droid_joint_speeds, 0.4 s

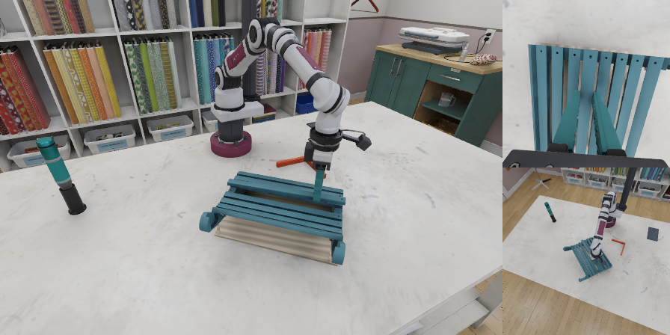R joints -3 50 64 -20 76 113, 519 35 131, 1 2 -100, 75 -66 0, 18. Camera 926 -336 564, -75 35 -56, 42 91 0

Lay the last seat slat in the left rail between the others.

[0.00, 0.00, 0.01, 0.00, -0.01, 0.00, 1.00]
